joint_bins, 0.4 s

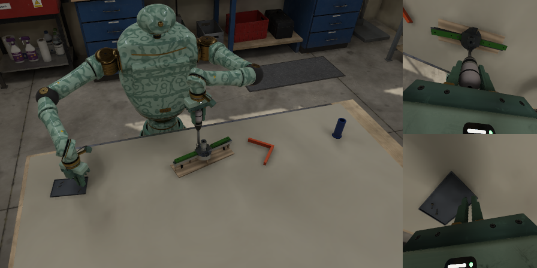R joints 81 65 -82 84 -123 93 -150, 518 -437 48, 1 4 -100, 62 78 4, 9. L joints 100 30 -76 111 141 -131 -36, 448 100 225, -1 1 -100, 26 -97 -1, 36. Torso joints 250. Base. Camera 1556 -194 1159, -72 20 -66, 27 96 0

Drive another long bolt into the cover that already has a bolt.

123 124 125 114 127 121 115 22 128 128 128 128 128 128 128 61 128 128 128 128
